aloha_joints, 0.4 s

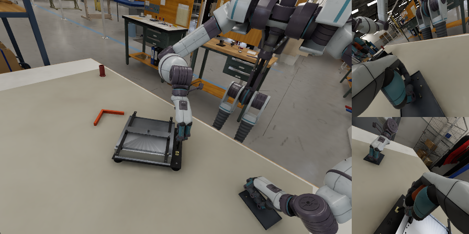R joints 36 39 -44 111 46 -66 4, 593 -90 151, 1 -1 -100, 71 71 0, 21, tips 21 34 153, 34 78 154, 9 73 154. L joints 70 50 -102 75 133 -64 -115, 537 284 7, -7 -14 -99, 45 88 -16, 1, tips 24 -43 133, 27 -75 135, 8 -54 93. Torso joints 569. Base. Camera 1074 167 652, -68 -42 -60, -61 78 15
[1.223, 0.878, -1.777, 1.318, 2.316, -1.126, -2.015, 0.01, 0.024, -0.043, 0.133, 0.027, -0.075, 0.135, 0.008, -0.054, 0.093, 0.633, 0.682, -0.769, 1.944, 0.809, -1.154, 0.064, 0.18, 0.021, 0.034, 0.153, 0.034, 0.078, 0.154, 0.009, 0.073, 0.154, 0.569, 0.000, 0.000, 0.000]

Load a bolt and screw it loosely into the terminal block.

[1.219, 0.876, -1.777, 1.314, 2.315, -1.124, -2.016, 0.01, 0.025, -0.043, 0.133, 0.027, -0.075, 0.135, 0.009, -0.054, 0.093, 0.633, 0.682, -0.769, 1.944, 0.811, -1.155, 0.064, 0.05, 0.027, 0.058, 0.147, 0.031, 0.061, 0.148, 0.009, 0.069, 0.152, 0.570, 0.000, 0.000, 0.000]
